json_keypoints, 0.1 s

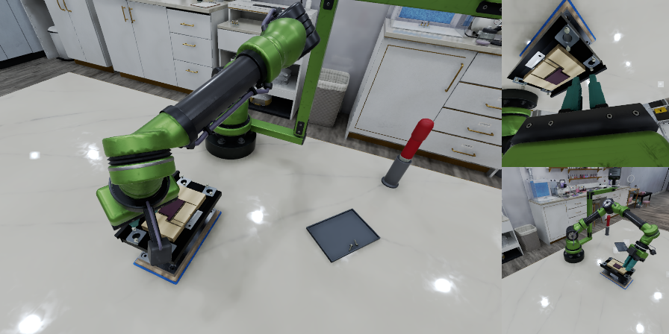R 429 34 142, -18 -42 -89, 89 -45 4, 17. Camera 607 294 500, -70 -25 -67, -38 92 6
{"arm": {"points": [450.4, 84.9, 248.5, 412.4, 42.6, 141.2, 445.8, 25.8, 142.5]}}

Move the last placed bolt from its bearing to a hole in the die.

{"arm": {"points": [452.2, 86.4, 246.9, 419.7, 37.4, 140.6, 455.3, 25.9, 141.6]}}
